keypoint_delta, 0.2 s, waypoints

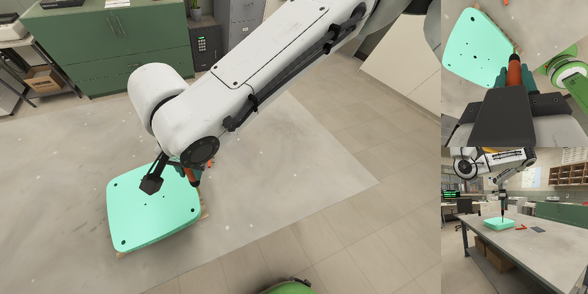R -75 356 161, 0 100 -1, 98 0 -19, 30. Base. Head -20 56. Camera 1369, 0 83 56, 100 0 0

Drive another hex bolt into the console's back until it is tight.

R486498462529500497471500503 B500500500 E503500
